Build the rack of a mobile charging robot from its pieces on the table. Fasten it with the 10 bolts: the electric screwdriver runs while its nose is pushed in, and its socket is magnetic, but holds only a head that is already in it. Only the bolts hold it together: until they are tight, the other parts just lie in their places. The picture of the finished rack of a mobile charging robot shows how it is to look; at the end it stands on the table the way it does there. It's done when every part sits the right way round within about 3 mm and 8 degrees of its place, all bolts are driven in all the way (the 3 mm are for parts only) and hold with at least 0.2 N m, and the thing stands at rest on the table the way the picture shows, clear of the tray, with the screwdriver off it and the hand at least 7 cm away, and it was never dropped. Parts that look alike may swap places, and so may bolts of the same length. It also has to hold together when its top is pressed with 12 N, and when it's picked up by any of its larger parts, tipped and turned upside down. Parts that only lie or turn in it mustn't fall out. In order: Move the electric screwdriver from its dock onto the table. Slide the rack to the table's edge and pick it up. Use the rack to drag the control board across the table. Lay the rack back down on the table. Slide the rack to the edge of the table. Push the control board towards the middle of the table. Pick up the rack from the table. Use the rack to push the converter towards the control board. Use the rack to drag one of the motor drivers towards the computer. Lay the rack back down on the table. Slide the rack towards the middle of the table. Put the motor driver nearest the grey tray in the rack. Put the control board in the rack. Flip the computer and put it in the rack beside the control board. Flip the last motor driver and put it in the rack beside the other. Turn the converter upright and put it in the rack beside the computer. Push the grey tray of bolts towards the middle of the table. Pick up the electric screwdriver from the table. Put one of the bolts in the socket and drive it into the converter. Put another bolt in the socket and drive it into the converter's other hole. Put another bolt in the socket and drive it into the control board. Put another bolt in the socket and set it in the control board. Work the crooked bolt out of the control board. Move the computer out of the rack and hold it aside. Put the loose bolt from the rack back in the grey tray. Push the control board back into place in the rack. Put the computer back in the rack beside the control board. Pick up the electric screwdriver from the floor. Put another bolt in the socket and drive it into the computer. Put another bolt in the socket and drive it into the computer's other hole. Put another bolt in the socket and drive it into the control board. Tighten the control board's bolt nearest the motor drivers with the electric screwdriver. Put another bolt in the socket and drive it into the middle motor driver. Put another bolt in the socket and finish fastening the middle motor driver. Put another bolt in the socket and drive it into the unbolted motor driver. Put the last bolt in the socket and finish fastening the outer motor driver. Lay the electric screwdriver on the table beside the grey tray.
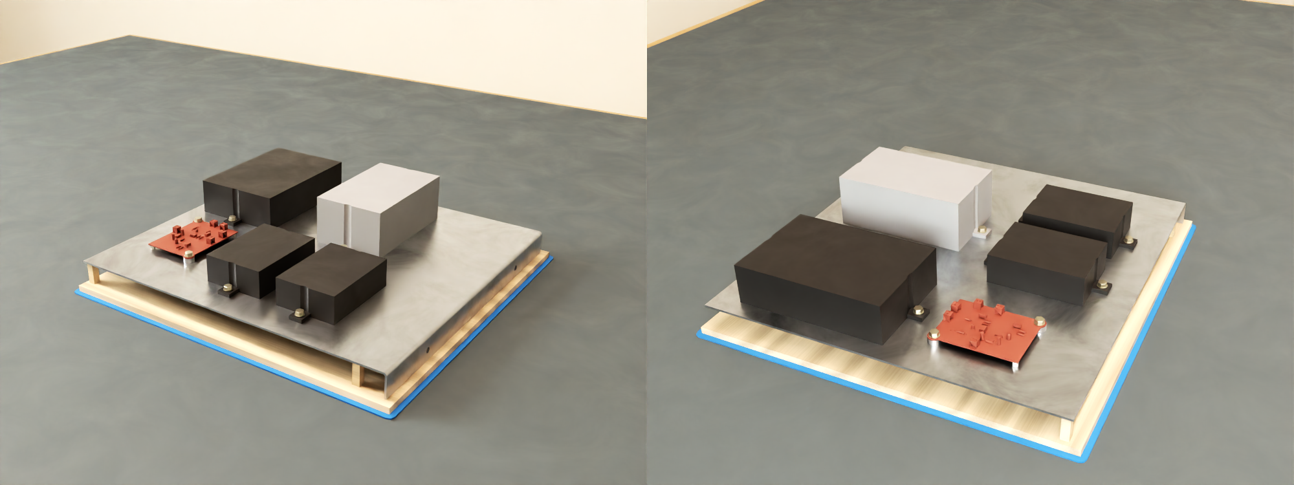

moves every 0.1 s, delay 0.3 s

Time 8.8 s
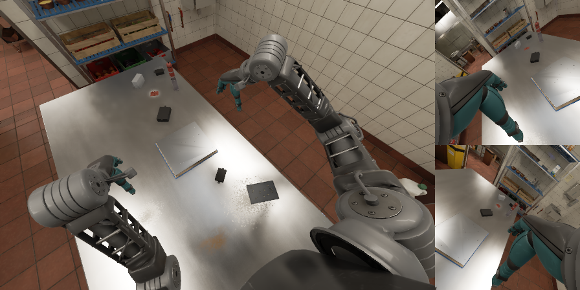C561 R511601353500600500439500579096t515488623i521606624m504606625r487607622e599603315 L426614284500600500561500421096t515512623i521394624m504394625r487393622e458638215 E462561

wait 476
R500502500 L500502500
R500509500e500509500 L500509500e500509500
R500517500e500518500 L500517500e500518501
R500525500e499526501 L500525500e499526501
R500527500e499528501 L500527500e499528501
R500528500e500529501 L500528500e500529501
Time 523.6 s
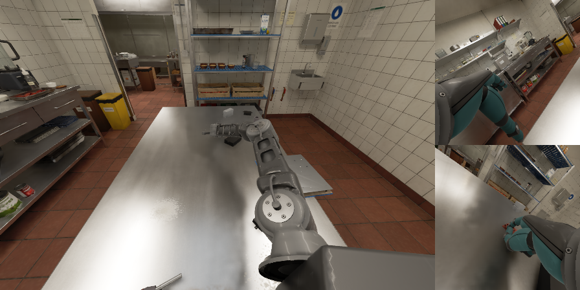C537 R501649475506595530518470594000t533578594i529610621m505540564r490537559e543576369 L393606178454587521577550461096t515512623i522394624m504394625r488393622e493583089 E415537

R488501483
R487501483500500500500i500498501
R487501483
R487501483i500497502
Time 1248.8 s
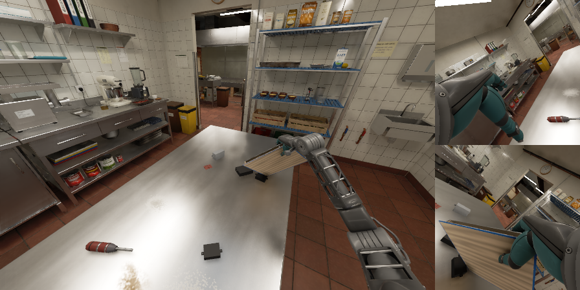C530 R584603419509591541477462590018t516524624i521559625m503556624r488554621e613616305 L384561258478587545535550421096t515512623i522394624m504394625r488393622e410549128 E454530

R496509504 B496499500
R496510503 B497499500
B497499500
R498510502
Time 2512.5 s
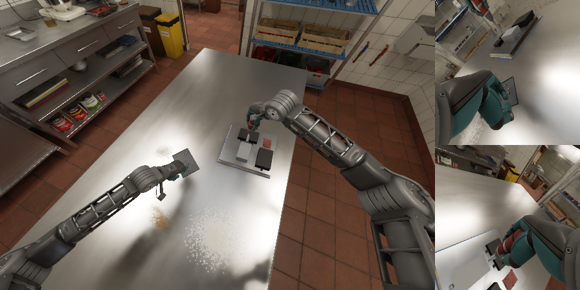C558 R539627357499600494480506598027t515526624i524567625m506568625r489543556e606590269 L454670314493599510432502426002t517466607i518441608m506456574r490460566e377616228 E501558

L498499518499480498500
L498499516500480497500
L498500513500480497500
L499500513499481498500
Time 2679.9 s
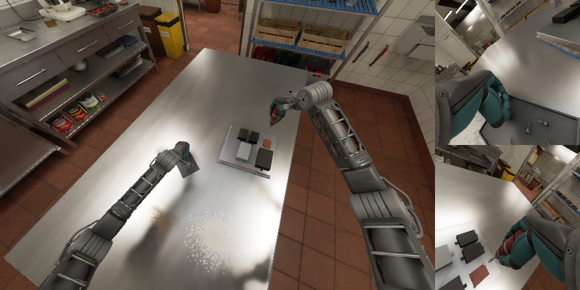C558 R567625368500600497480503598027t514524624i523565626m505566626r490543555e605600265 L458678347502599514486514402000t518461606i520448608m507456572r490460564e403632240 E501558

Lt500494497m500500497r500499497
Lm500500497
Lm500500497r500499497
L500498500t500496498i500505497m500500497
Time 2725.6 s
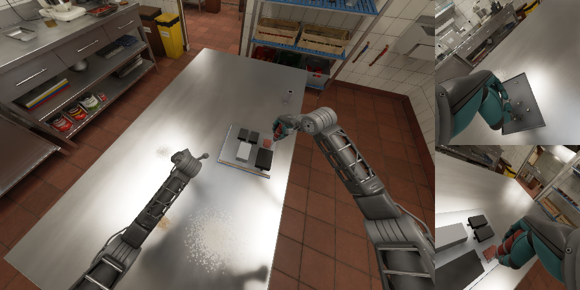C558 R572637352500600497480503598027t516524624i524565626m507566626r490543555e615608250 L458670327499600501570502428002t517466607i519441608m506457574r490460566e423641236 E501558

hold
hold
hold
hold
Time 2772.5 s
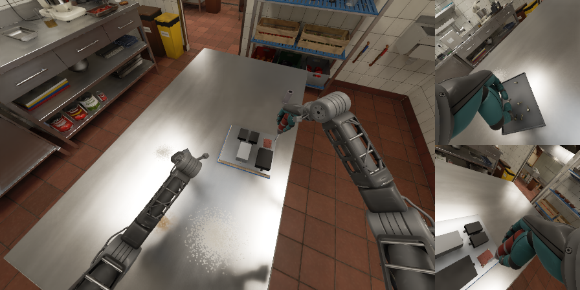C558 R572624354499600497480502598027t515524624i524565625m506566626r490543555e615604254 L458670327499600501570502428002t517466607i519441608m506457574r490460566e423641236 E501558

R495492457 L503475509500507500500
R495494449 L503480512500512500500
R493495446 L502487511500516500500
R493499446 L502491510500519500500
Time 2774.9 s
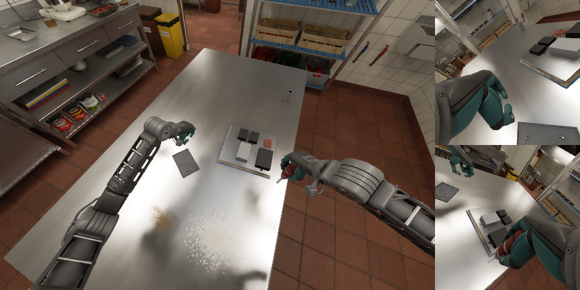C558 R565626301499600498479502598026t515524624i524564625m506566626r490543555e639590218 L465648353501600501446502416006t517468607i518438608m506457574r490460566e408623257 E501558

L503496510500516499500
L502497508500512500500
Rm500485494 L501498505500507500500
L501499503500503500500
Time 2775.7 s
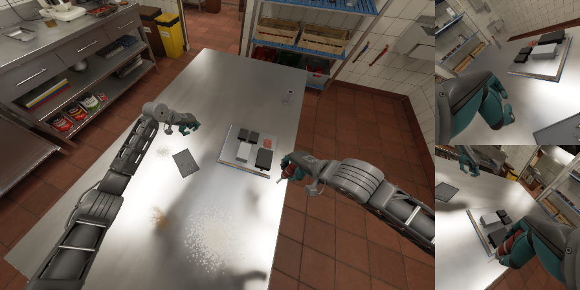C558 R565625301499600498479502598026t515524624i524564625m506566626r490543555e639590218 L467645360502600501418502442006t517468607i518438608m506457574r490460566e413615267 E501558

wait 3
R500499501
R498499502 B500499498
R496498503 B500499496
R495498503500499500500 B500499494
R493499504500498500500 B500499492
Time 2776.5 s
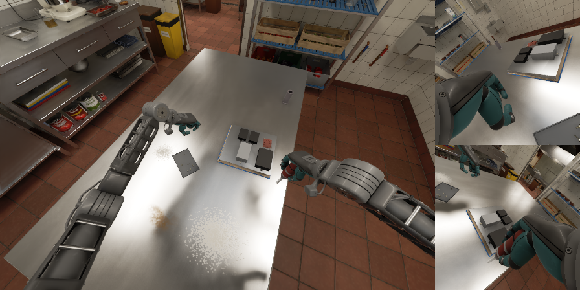C558 R565626301499600498479502598027t515524624i524564625m506566626r490543555e639590218 L467645360501600501418502443006t517468607i518438608m506457574r490460566e414615267 E501558

R491499505500498500500 B499498491
R490499506500498500500 B499498489
R489499506500497500500 B499498488
R487499507501497500500 B499498486
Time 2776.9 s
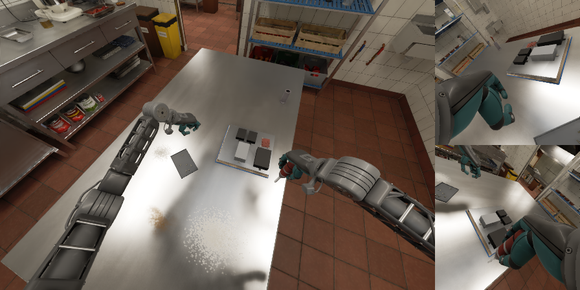C559 R565625302499600498480502598027t515524624i524564625m506566626r490543555e638594219 L470645362501600501417502444006t517468607i518438608m506457574r490460566e415614269 E501558

R485499508500497500500 B499497484
R483499508500497500500 B499497483
R483499509500496500500 B499496482
R481499508500496500500 B499496481
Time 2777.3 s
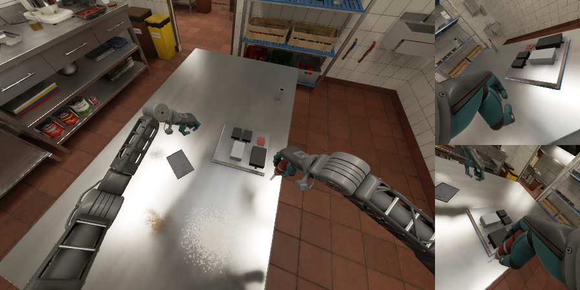C558 R561627303499600498475502597027t515524624i524564625m506566626r490543555e636601224 L470647359501600501418502443006t517468607i518438608m506457574r490460566e416616266 E501558

R480498509500496500500 B499496479
R478498509500496500500 B498496478
R477499509500495500500 B498496477
R476499508500495500500 B499495476
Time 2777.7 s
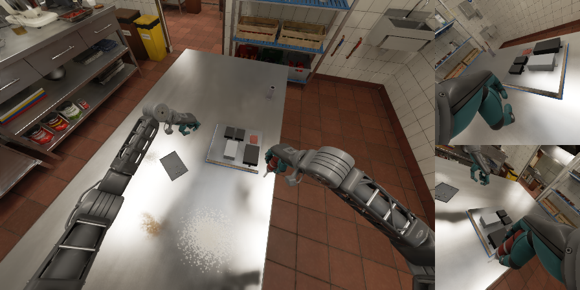C558 R550629305499600497469502595027t515524624i524564625m506566626r490543555e627609231 L466649358501600501418502442006t517468607i518438608m506457574r490460566e413618264 E501558

R476499508501495500500 B500495476
R476498509501495500500 B499495475
R475499507500495500500 B498495475
R473499506500495500500 B499495474
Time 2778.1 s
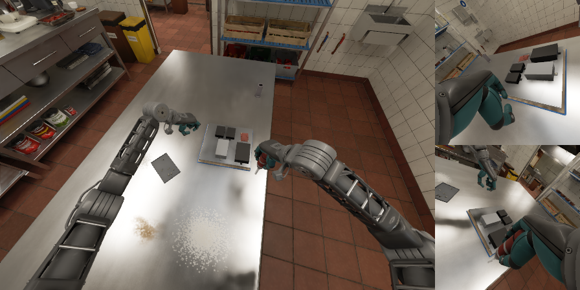C558 R540624313499600497465502594027t515524624i524564625m506566626r490543555e619609243 L466644363501600501417502444006t517468607i518438608m506457574r490460566e412613271 E501558

R473499506500495500500 B499495474
R474498508500495501500 B499495474
R473499505500495501500 B499495475
R473500504500495500500 B500495475
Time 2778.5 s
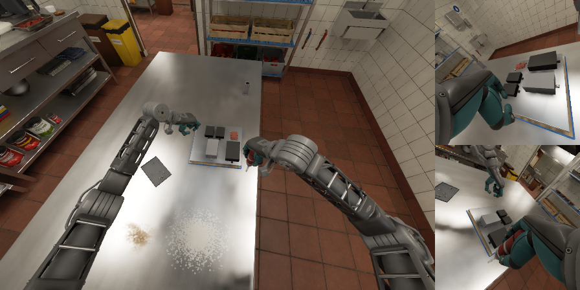C558 R532627313499600497458502591027t515524624i524564625m506566626r490543555e613615246 L469648360501600501417501444006t517468607i518438608m506457574r490460566e414616267 E501558

R473499504501495500500t504531489 B500495475
R474498505501495500500 B500495475
R475498503500495500500 B499495475
R475499501500495500500t503531489 L500500500 B499495476
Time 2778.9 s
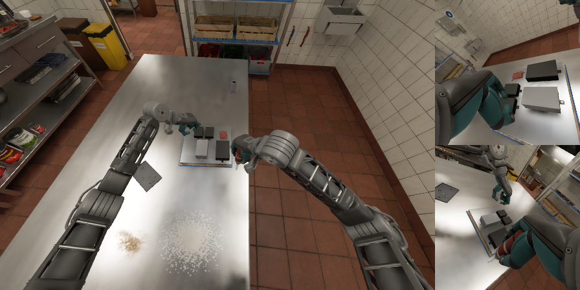C558 R520627311499600497452502588027t515524624i524564625m506566626r490543555e604616248 L468647356501600501417502444006t517468607i518438608m506457574r490460566e413616263 E501558

R476499501500495500500 B500495477
R477499502500496500500 B501496478
R478498502500496500500 B500496479
R479499500500496500500 B500496480
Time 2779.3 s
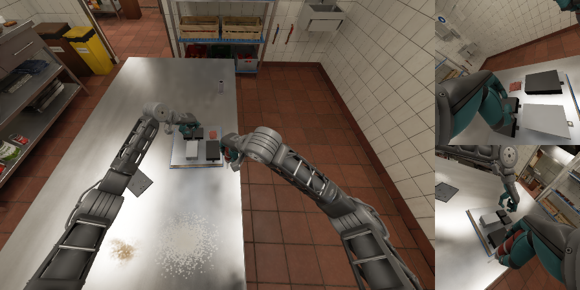C558 R510624314500600497445502584027t516524624i524565625m506566626r490543555e596613256 L468644357501600501418502443006t517468607i518438608m506457574r490460566e413613264 E501558

R480499499500496500500 B500496482
R483499500500497500500 B500497483
R483498500500497501500 B500497484
R485499499500497501500 B500497485
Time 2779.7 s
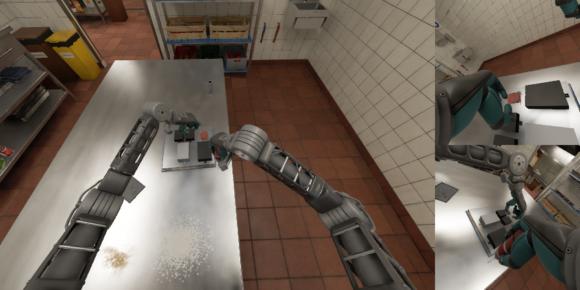C558 R503628316500600497441502581027t516524624i524565625m506566626r490543555e592617261 L471648360501600501417502444006t517468607i518438608m506457574r490460566e416617267 E501558

R487499500t502531489 B500498487
R489499500501498500500 B500498489
R489499500500498500500 B500498491
R492499499500498500500 B501498493
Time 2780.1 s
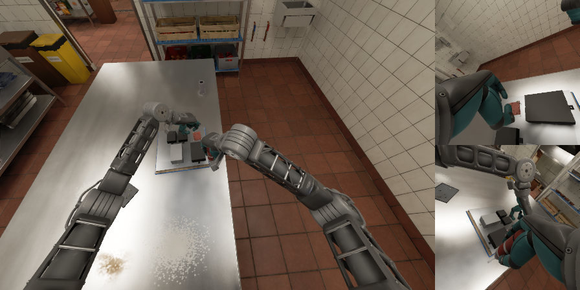C557 R490629317499600497437502578027t516524624i524565625m506566626r490543555e581618265 L465649361501600501417502444006t517468607i518438608m506457574r490460566e410618268 E501558

R495499499 B501499494
R496498500 B500499496
R497499500 B499500498
hold
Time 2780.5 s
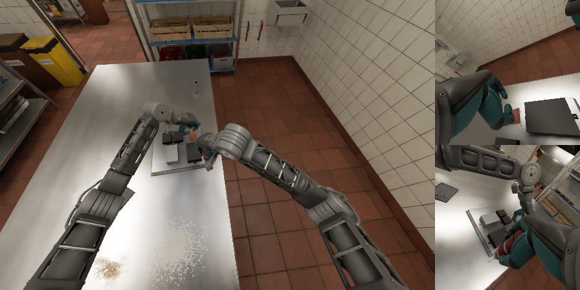C558 R490624317500600497434502575027t515524624i524565625m506566626r490543555e581613266 L468644360501600501418502443006t517468607i518438608m506457574r490460566e413613267 E501558

hold
hold
hold
hold
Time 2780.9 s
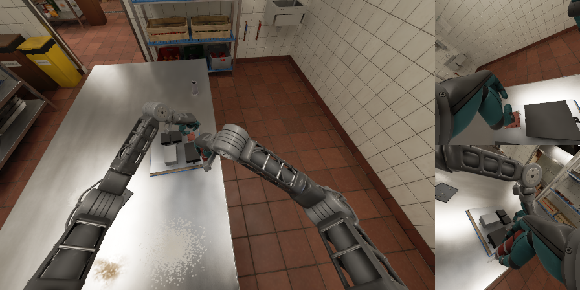C558 R488624316500600497434502575027t515524624i524565625m506566626r490543555e580613267 L467644360501600501418502443006t517468607i518438608m506457574r490460566e413613267 E501558

hold
hold
hold
hold
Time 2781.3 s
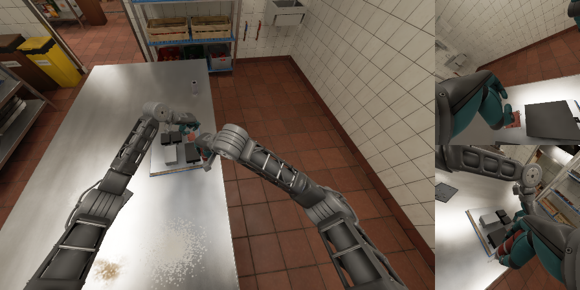C558 R488624316500600498434502575027t515524624i524565625m506566626r490543555e580613267 L467644360501600501418502443006t517468607i518438608m506457574r490460566e413613267 E501558

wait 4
E510495
E532486
E552477
E557475
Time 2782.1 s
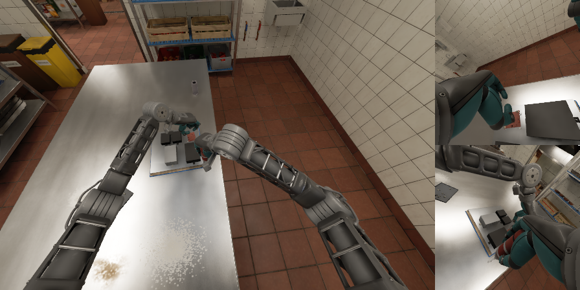C558 R488624316500600498434502575027t515524624i524565625m506566626r490543555e580613267 L467644360501600501418502443006t517468607i518438608m506457574r490460566e413613266 E501558

E542482
hold
hold
hold
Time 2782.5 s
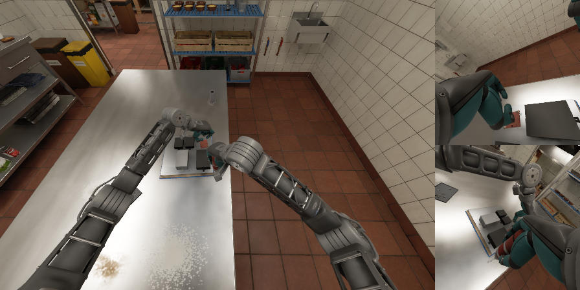C554 R495630317499600498445502583027t515524624i524565625m506566626r490543555e580619255 L480650363502600501411502454006t517468607i518438608m506457574r490460566e414619277 E510554

hold
hold
hold
hold
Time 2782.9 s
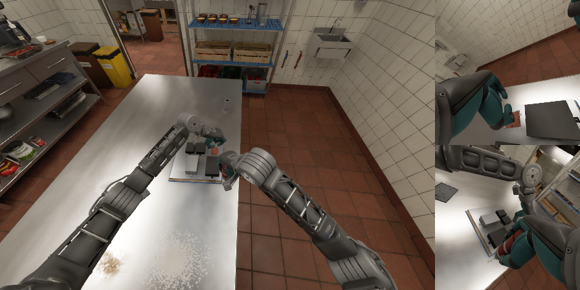C552 R504629312499600498455502589027t515524624i524565625m506566626r490543555e581618241 L495649360502600501406502465006t517468607i518438608m506457574r490460566e419618283 E514552

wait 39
L500503502
L501509505
L502516508
L502520511
L503522512
L503522512
L503522511
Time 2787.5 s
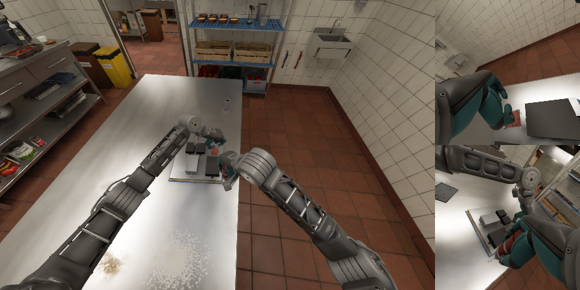C552 R504629312499600498455502589027t515524624i524565625m506566626r490543555e581618241 L495652361502600500406502465006t517468607i518438608m506457574r490460566e421618283 E514552

L502519510
L501514507
hold
L500502501
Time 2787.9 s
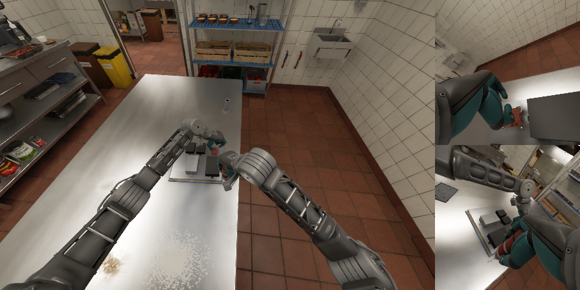C552 R504629312499600498455502589027t515524624i524565625m506566626r490543555e581618241 L496661366502600500406502465006t517468607i518438608m506457574r490460566e426617284 E514552

hold
hold
hold
hold
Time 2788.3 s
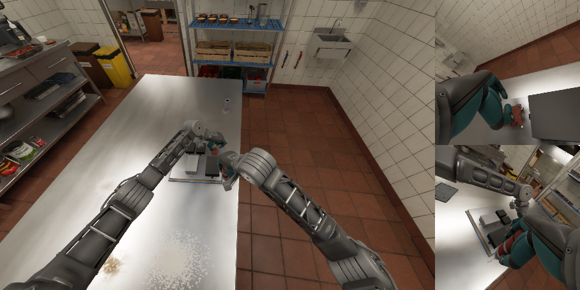C552 R504629312499600498455502589027t515524624i524565625m506566626r490543555e581618241 L496665368502600500406502465006t517468607i518438608m506457574r490460566e428616284 E514552

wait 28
Ri497485495
hold
hold
hold
hold
hold
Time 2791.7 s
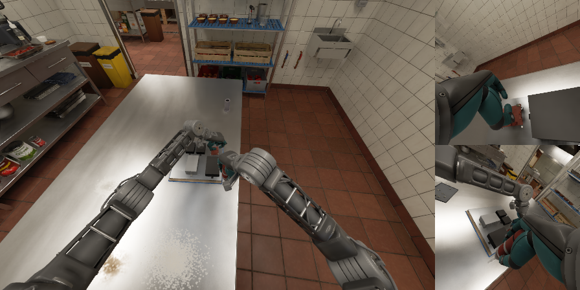C552 R504629312499600498455502589027t515524624i523565625m506566626r490543555e581618241 L496665368502600501406502465006t517468607i518438608m506457574r490460566e428616284 E514552

hold
hold
hold
hold
hold
hold
hold
hold
Rt502531489
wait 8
Ri499485495
hold
hold
hold
Ri497485495
hold
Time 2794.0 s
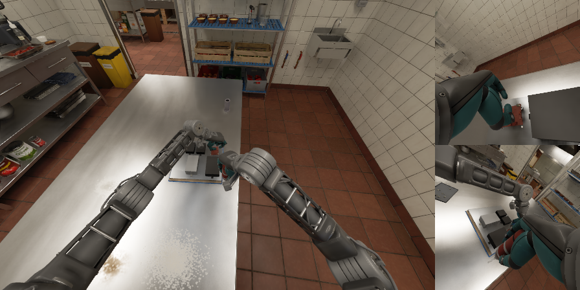C552 R504629312499600498455502589027t515524624i524565625m506566626r490543555e581618241 L496665368502600501406502465006t517468607i518438608m506457574r490460566e428616284 E514552

hold
hold
hold
hold
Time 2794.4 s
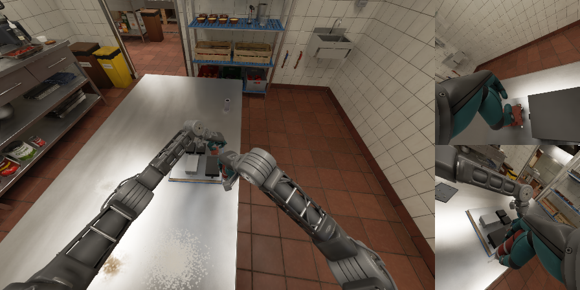C552 R504629312499600498455502589027t515524624i523565625m506566626r490543555e581618241 L496665368502600501406502465006t517468607i518438608m506457574r490460566e428616284 E514552

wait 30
L500501500
L501506498
L502511496
L502514495
L502513496
L501511498
L500509499
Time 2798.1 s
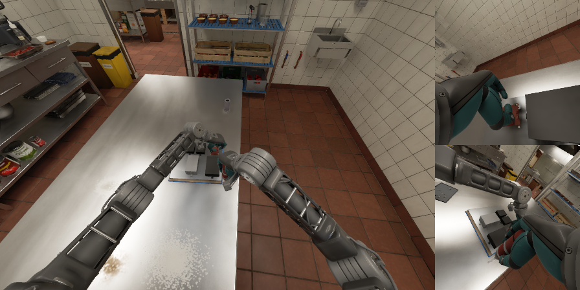C552 R504629312499600498455502589027t515524624i523565625m506566626r490543555e581618241 L497668367502600500406502465006t517468607i518438608m506457574r490460566e428617284 E514552

L500506500
L500502500
hold
hold
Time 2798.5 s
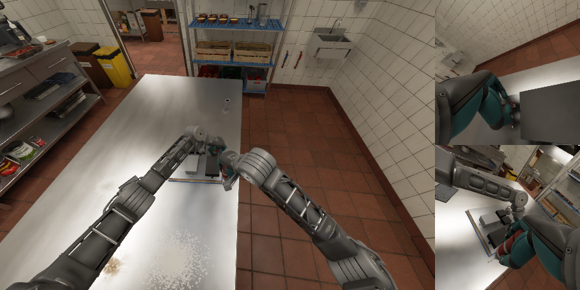C552 R504629312499600498455502589027t515524624i523565625m506566626r490543555e581618241 L497672366502600501406502465006t517468607i518438608m506457574r490460566e429619283 E514552

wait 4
L500500500
L500501500
L500502500
L500502500
L500502500
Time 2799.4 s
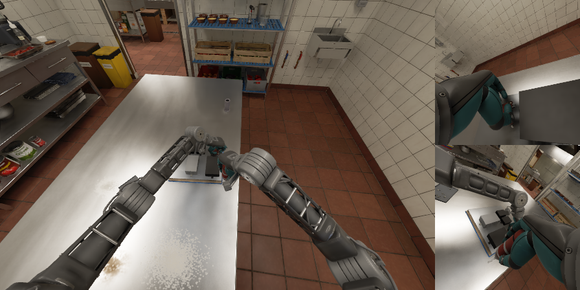C552 R504629312499600498455502589027t515524624i523565625m506566626r490543555e581618241 L497673366502600501406502465006t517468607i518438608m506457574r490460566e429619282 E514552

hold
L501501500
hold
hold
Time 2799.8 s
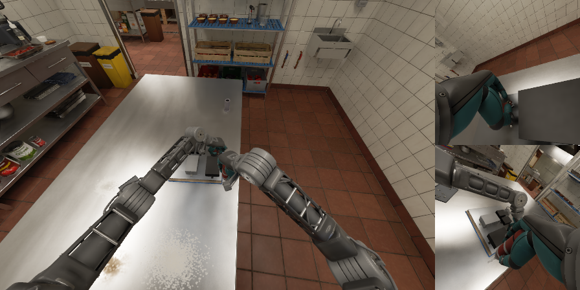C552 R504629312499600498455502589027t515524624i523565625m506566626r490543555e581618241 L497673366502600501406502465006t517468607i518438608m506457574r490460566e429619282 E514552

hold
hold
hold
hold
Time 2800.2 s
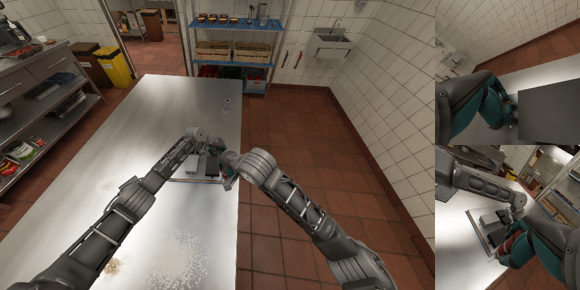C552 R504629312499600498455502589027t515524624i523565625m506566626r490543555e581618241 L497674366502600501406502465006t517468606i518438608m506457574r490460566e429619282 E514552

Lt501501500
hold
hold
hold
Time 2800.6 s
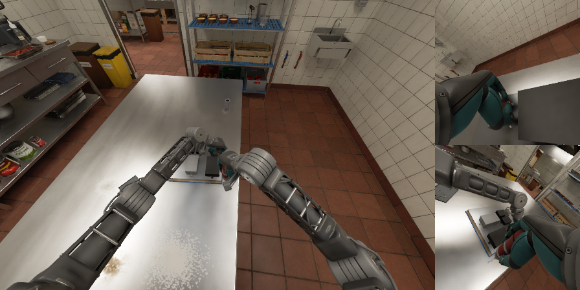C552 R504629312499600498455502589027t515524624i523565625m506566626r490543555e581618241 L497674366502600501406502465006t517468606i518438608m506457574r490460566e429619282 E514552

hold
Lt499500500
hold
hold
